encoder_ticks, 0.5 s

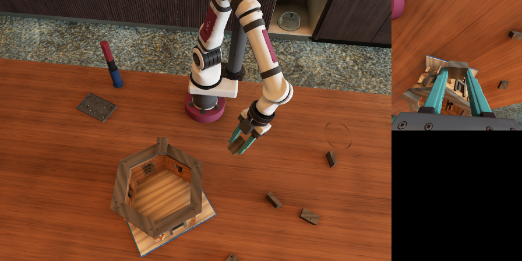R joints -37 10 118 -39 68 74, 287 125 201, 12 -27 -95, 70 71 -11, 33. Camera 707 46 936, -53 -6 -85, -12 99 0
1630,2158,3390,1607,2818,2885,33

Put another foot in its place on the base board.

1730,2138,3465,1341,2751,3106,23
